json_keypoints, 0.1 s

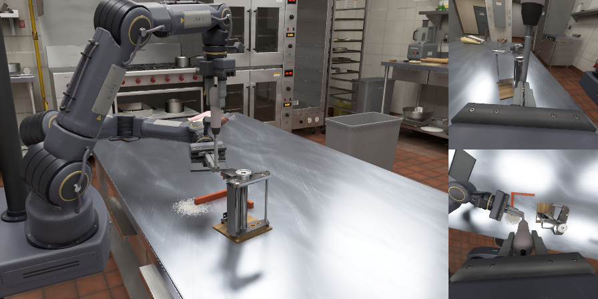R 495 -66 332, 0 1 -100, 33 -94 -1, 35. L 497 -53 133, -17 -96 -21, -98 18 0, 1. Base. Camera 34 -1049 529, 42 86 -30, 90 -45 0
{"right": {"points": [495.0, -66.3, 451.8, 486.1, -39.7, 332.0, 504.0, -91.4, 331.7]}, "left": {"points": [518.2, 62.5, 158.4, 486.8, -51.0, 133.0, 507.6, -54.8, 132.9]}, "base": [0.0, 0.0, 0.000]}

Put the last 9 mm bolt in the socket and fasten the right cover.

{"right": {"points": [494.6, -65.9, 452.3, 488.0, -44.5, 332.2, 502.7, -86.9, 332.3]}, "left": {"points": [518.2, 63.0, 158.8, 482.2, -49.7, 133.5, 511.9, -55.1, 133.4]}}
